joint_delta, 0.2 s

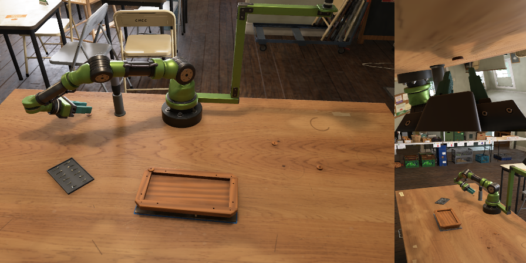R joints 56 71 -34 62 -51 131 -88, 26 -398 41, -64 61 -47, -68 -73 0, 33. Camera 1166 121 830, -79 -4 -61, -6 100 1

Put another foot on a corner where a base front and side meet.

R502512507507520470528500
